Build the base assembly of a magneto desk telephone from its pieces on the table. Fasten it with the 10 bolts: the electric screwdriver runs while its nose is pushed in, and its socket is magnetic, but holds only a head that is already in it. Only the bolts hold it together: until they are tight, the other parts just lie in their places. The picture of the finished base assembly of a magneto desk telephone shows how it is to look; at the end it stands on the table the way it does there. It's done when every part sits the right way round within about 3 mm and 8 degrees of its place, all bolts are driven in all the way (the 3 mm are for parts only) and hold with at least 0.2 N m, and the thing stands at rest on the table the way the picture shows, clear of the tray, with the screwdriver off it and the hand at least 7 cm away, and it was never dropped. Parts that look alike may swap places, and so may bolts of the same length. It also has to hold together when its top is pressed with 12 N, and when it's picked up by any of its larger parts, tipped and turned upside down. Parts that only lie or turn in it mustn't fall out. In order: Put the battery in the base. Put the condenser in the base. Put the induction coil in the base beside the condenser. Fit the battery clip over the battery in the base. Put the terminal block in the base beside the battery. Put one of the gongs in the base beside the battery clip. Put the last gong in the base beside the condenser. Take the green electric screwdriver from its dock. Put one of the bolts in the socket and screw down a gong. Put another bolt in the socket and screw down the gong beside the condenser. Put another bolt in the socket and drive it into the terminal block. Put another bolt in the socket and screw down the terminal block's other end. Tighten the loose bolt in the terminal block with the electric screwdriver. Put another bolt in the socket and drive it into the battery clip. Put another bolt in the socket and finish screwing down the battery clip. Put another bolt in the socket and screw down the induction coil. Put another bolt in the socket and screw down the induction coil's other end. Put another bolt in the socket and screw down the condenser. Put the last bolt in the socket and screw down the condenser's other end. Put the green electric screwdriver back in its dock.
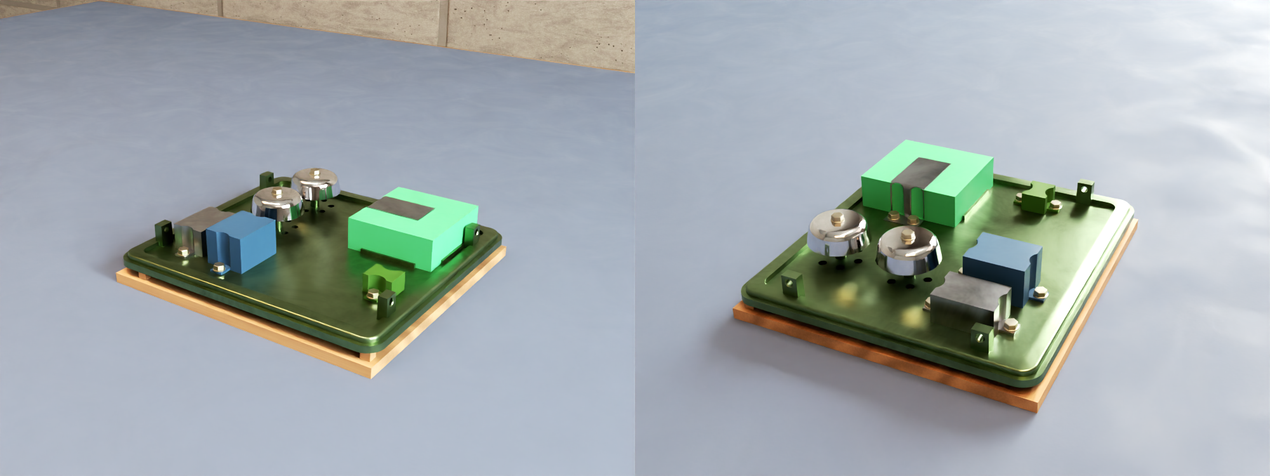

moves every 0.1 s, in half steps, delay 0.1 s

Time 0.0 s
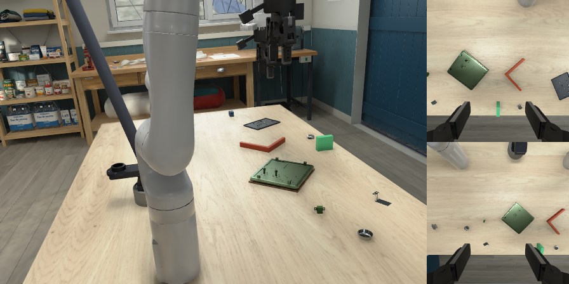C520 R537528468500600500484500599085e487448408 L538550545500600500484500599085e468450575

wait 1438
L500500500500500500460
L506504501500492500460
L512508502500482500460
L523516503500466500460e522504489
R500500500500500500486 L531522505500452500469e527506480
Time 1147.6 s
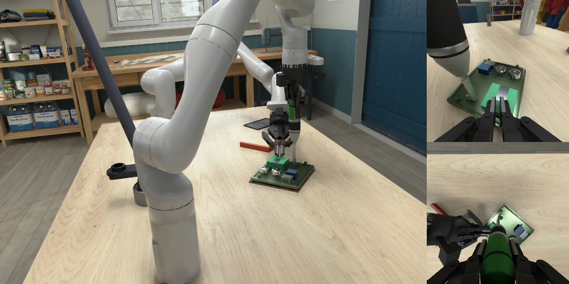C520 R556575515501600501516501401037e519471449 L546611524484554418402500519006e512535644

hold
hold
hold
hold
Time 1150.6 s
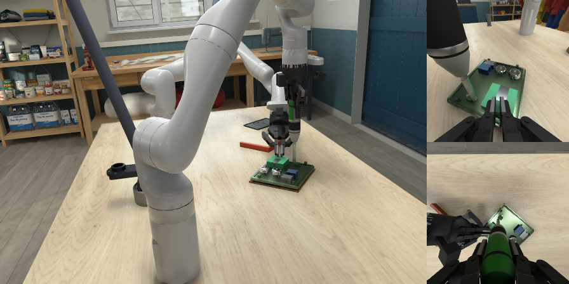C520 R556576515501600501516501401037e519471449 L546611524484554418402500519006e512535644

hold
hold
hold
hold
hold
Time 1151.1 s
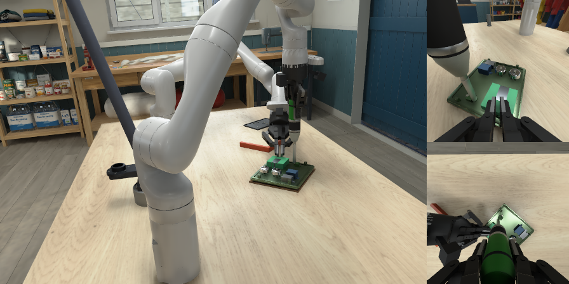C520 R556575515501600501516501401037e519471449 L546611524484554418402500519006e512535644

hold
hold
hold
hold
hold
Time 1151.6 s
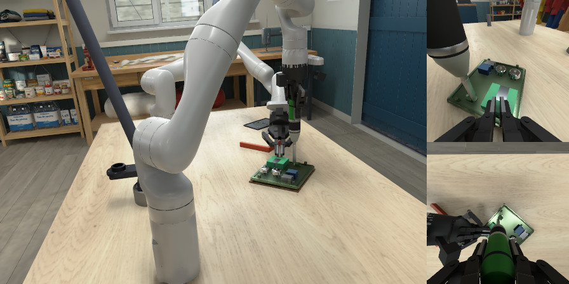C520 R556575515501600501516501401037e519471449 L546611524484554418402500519006e512535644

hold
hold
hold
hold
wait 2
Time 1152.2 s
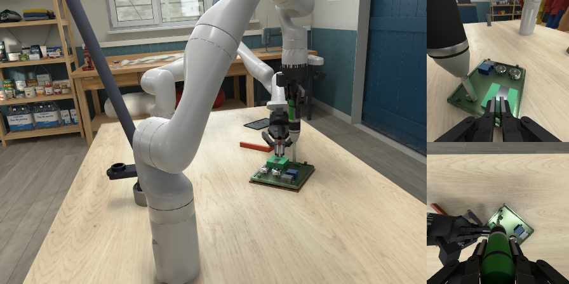C520 R556576515501600501516501401037e519471449 L546611524484554418402500519006e512535644

hold
hold
hold
hold
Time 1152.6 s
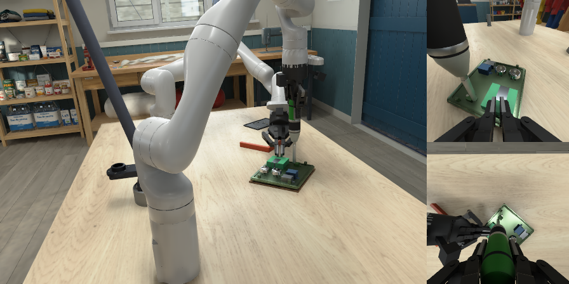C520 R556575515501600501516501401037e519471449 L546611524484554418402500519006e512535644

hold
hold
hold
hold
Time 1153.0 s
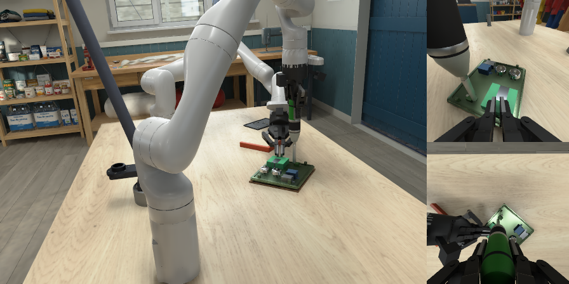C520 R556575515501600501516501401037e519471449 L546611524484554418402500519006e512535644

hold
hold
hold
hold
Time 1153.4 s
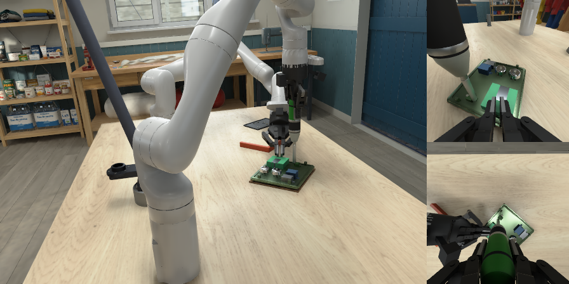C520 R556575515501600501516501401037e519471449 L546611524484554418402500519006e512535644

hold
hold
hold
hold
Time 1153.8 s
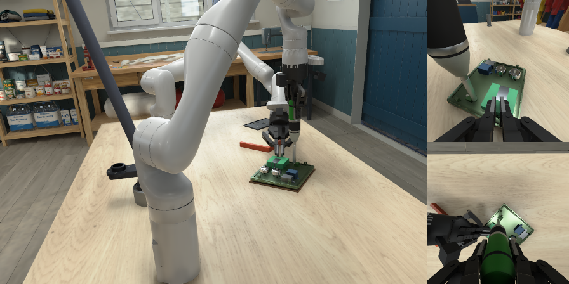C520 R556575515501600501516501401037e519471449 L546611524484554418402500519006e512535644

hold
hold
hold
hold
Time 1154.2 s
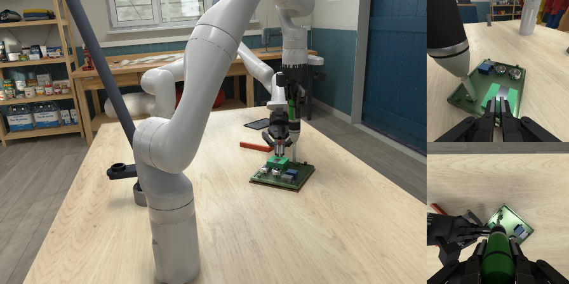C520 R556575515501600501516501401037e519471449 L546611524484554418402500519006e512535644

hold
hold
hold
hold
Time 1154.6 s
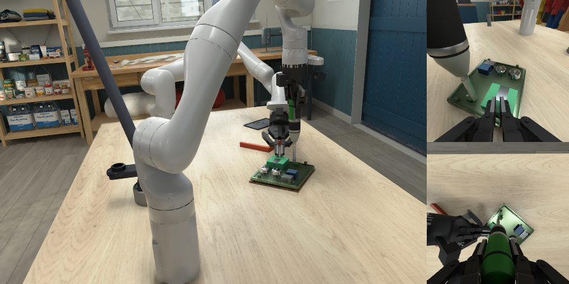C520 R556575515501600501516501401037e519471449 L546611524484554418402500519006e512535644

hold
hold
hold
hold
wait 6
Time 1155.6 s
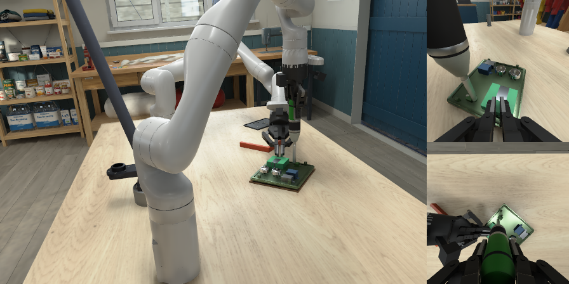C520 R556575515501600501516501401037e519471449 L546611524484554418402500519006e512535644

hold
hold
hold
hold
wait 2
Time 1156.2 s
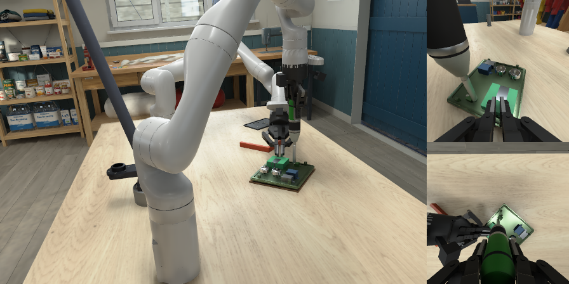C520 R556576515501600501516501401037e519471449 L546611524484554418402500519006e512535644

hold
hold
hold
hold
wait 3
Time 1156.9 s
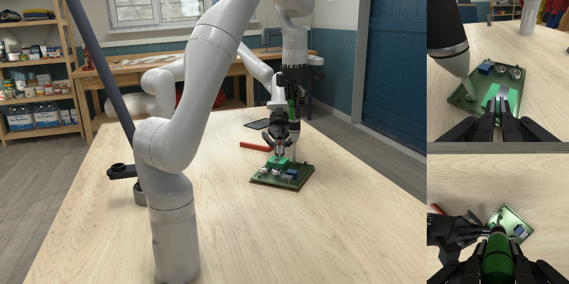C520 R556576515501600501516501401037e519471449 L546611524484554418402500519006e512535644

hold
hold
hold
hold
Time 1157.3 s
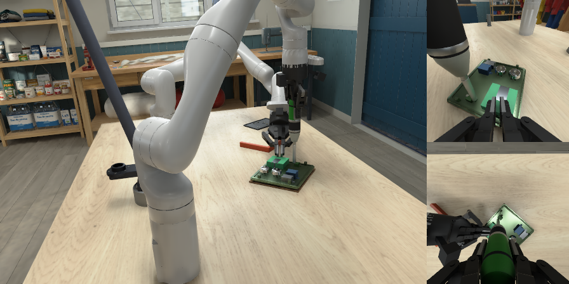C520 R556576515501600501516501401037e519471449 L546611524484554418402500519006e512535644

hold
hold
hold
hold
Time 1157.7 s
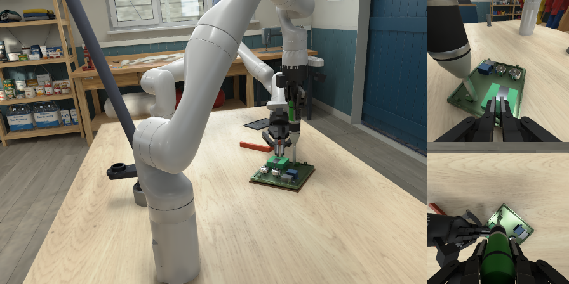C520 R556576515501600501516501401037e519471449 L546611524484554418402500519006e512535644

hold
hold
hold
hold
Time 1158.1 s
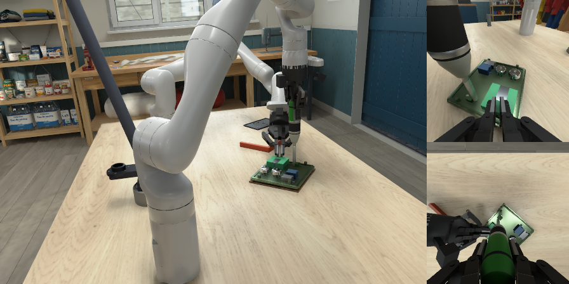C520 R556576515501600501516501401037e519471449 L546611524484554418402500519006e512535644

hold
hold
hold
hold
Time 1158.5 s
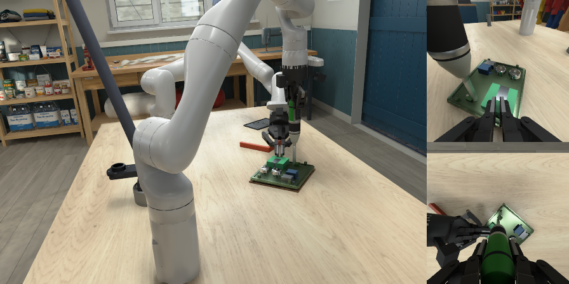C520 R556576515501600501516501401037e519471449 L546611524484554418402500519006e512535644

hold
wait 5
R500496500
R500494500
R500492500
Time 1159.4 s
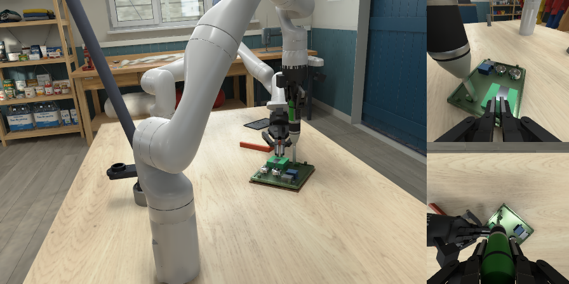C520 R556576515501600501516501401037e519471449 L546611524484554417402500519006e512535644

R500490500
R500488500
R500488500
R500492500
